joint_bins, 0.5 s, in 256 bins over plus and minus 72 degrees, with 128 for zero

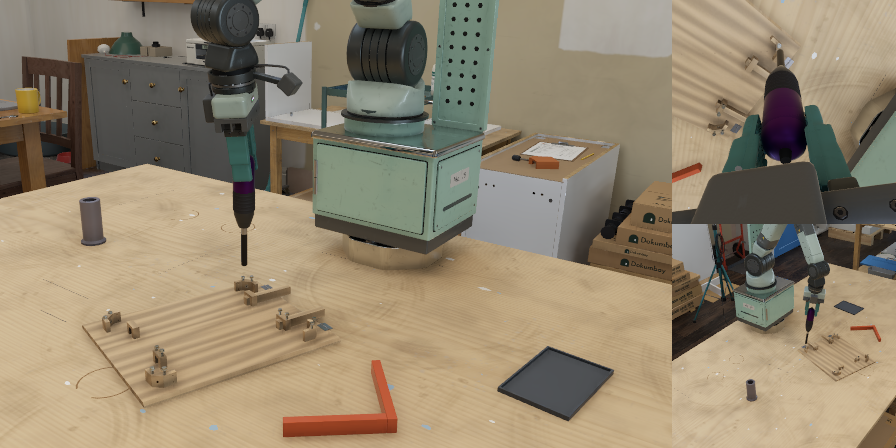R joints -5 23 -14 126 6 40 47, 338 -74 225, -16 0 -99, -85 -50 14, 34. Camera 1094 614 485, -78 -53 -33, -57 82 2

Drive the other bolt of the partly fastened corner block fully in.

142 122 133 137 140 120 107 0
